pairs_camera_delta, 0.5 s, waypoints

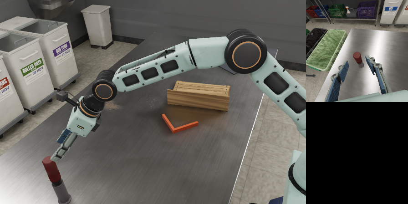R -290 142 827, -60 66 45, -4 -59 81, 64. Base. Camera 859, -6 -80 -59

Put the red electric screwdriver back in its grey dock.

position x=+4 y=-6 z=-5 rotation rx=-0.4 ry=+0.3 rz=-0.3 | base forward=+0 left=+1 turn_left=+0.0
